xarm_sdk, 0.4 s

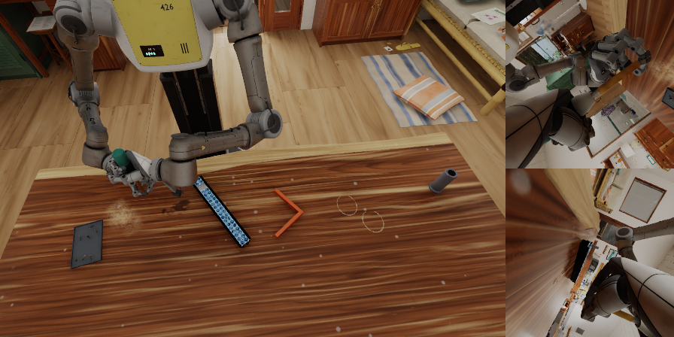R 485 -135 89, 92 33 -22, -34 94 3, 0, tips 19 46 123, 20 57 123, 7 47 72, -11 45 64. L 511 -190 237, 38 -92 -3, 92 38 6, 0, tips 22 -63 116, 22 -40 74, 6 -39 74, -10 -35 68. Base. Camera 954 203 869, -56 4 -83, 11 99 -2
right.set_servo_cartesian([485.2, -135.1, 88.6, 173.5, 77.1, -166.7])
right.set_gripper_position(0)
right.move_thumb(18.8, 45.7, 122.8)
right.move_index(19.5, 56.7, 123.5)
right.move_middle(7.4, 47.1, 71.7)
right.move_ring(-10.5, 44.7, 64.0)
left.set_servo_cartesian([511.4, -189.8, 237.4, 114.1, 86.3, 46.5])
left.set_gripper_position(0)
left.move_thumb(22.2, -62.8, 116.0)
left.move_index(21.7, -39.6, 74.1)
left.move_middle(6.0, -38.8, 73.5)
left.move_ring(-10.1, -35.3, 67.5)
base.move(0.0, 0.0, 0.0)

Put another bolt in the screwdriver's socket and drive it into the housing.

right.set_servo_cartesian([485.1, -134.6, 89.7, 173.5, 77.1, -166.7])
right.move_thumb(19.1, 49.1, 121.2)
right.move_index(20.9, 52.2, 120.6)
right.move_middle(7.3, 47.2, 72.1)
right.move_ring(-10.5, 44.0, 64.5)
left.set_servo_cartesian([510.6, -191.7, 237.5, 116.2, 86.0, 48.0])
left.move_thumb(23.5, -71.1, 110.9)
left.move_index(22.4, -45.7, 59.2)
left.move_middle(5.7, -49.7, 64.5)
left.move_ring(-11.0, -44.4, 57.6)
base.move(0.1, -0.1, 0.0)
